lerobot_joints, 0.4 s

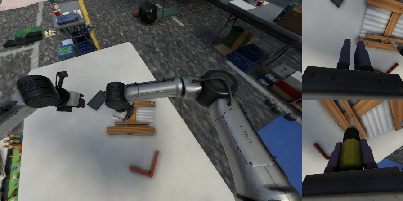R joints 89 1 -93 98 89 -87 31, 401 119 206, 0 0 -100, 92 -39 -1, 32. L joints 56 67 -45 129 75 -99 53, 432 330 261, 26 0 -97, 0 -100 0, 13. Torso joints 309. Base. Head 0 62. Camera 224 0 679, 47 0 -88, 0 -100 0
{"right_j1.pos": 88.9, "right_j2.pos": 0.7, "right_j3.pos": -93.2, "right_j4.pos": 98.4, "right_j5.pos": 88.6, "right_j6.pos": -86.7, "right_j7.pos": 31.0, "right_grip.pos": 34, "left_j1.pos": 55.6, "left_j2.pos": 67.2, "left_j3.pos": -45.4, "left_j4.pos": 128.8, "left_j5.pos": 75.2, "left_j6.pos": -98.9, "left_j7.pos": 53.0, "left_grip.pos": 14, "t1.pos": 308.5, "forward.pos": 0.0, "left.pos": 0.0, "turn_left.pos": 0.0, "pan.pos": -0.1, "tilt.pos": 62.0}

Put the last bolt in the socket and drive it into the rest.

{"right_j1.pos": 88.7, "right_j2.pos": 0.8, "right_j3.pos": -93.3, "right_j4.pos": 98.3, "right_j5.pos": 88.4, "right_j6.pos": -86.6, "right_j7.pos": 30.8, "right_grip.pos": 0, "left_j1.pos": 55.6, "left_j2.pos": 67.2, "left_j3.pos": -45.4, "left_j4.pos": 128.8, "left_j5.pos": 75.2, "left_j6.pos": -98.8, "left_j7.pos": 53.0, "left_grip.pos": 14, "t1.pos": 308.6, "forward.pos": 0.1, "left.pos": -0.2, "turn_left.pos": 0.0, "pan.pos": -0.2, "tilt.pos": 62.0}
